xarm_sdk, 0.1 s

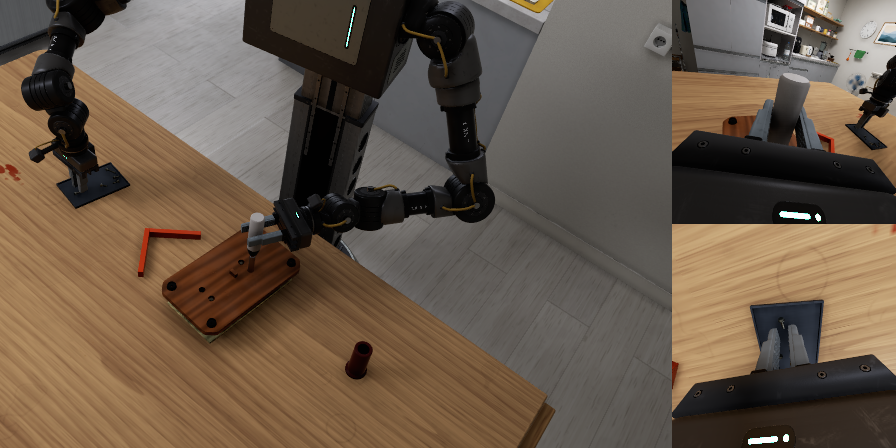R 449 -420 30, 0 0 -100, -24 -97 0, 14. L 485 67 193, 77 -64 -3, -64 -77 0, 30. Base. Camera 1307 457 1250, -66 -17 -73, -42 89 17
right.set_servo_cartesian([449.3, -420.1, 29.8, -179.9, 0.0, -13.9])
right.set_gripper_position(107)
left.set_servo_cartesian([484.7, 67.2, 192.6, -179.3, -88.4, -40.7])
left.set_gripper_position(234)
base.move(0.0, 0.0, 0.0)

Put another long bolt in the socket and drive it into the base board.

right.set_servo_cartesian([449.8, -420.0, 29.5, -179.9, 0.0, -13.9])
left.set_servo_cartesian([484.8, 68.0, 186.0, -182.1, -87.9, -37.9])
left.set_gripper_position(0)
